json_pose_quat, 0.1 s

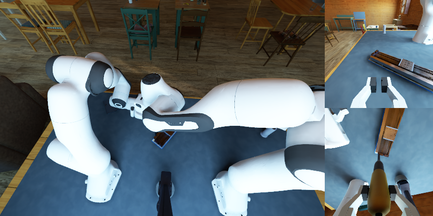R 287 82 282, 0 0 -100, -34 -94 0, 34. L 480 133 118, 0 -99 -15, -100 0 0, 9. Camera -87 7 904, 59 5 -81, 9 -100 0
{"right": {"position": [0.287, 0.082, 0.282], "rotation": [0.001, -0.985, 0.173, -0.002], "gripper": 0.034}, "left": {"position": [0.480, 0.133, 0.118], "rotation": [0.461, 0.535, -0.537, 0.462], "gripper": 0.009}}

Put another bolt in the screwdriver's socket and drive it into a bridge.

{"right": {"position": [0.275, 0.081, 0.263], "rotation": [-0.001, -0.985, 0.172, 0.000], "gripper": 0.000}, "left": {"position": [0.480, 0.133, 0.119]}}
